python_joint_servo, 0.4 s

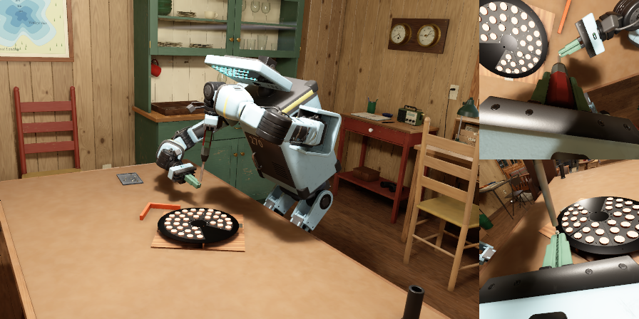R joints 76 35 -65 98 -56 53 -74, 438 9 106, -24 93 -29, 97 25 0, 2. L joints 130 28 -78 111 -76 93 56, 426 53 291, 5 -16 -99, -50 -86 12, 32. Torso joints 385. Base. Camera 1226 1461 719, -54 -79 -29, -84 55 6
right.servo_j([1.332, 0.612, -1.139, 1.707, -0.979, 0.921, -1.296])
right.gripper.move(0.002)
left.servo_j([2.269, 0.488, -1.360, 1.945, -1.329, 1.616, 0.980])
left.gripper.move(0.032)
torso.move(0.385)
base.move(0.000, 0.000, 0.000)

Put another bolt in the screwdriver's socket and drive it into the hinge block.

right.gripper.move(0.000)
left.servo_j([2.259, 0.484, -1.366, 1.947, -1.342, 1.607, 0.981])
left.gripper.move(0.000)
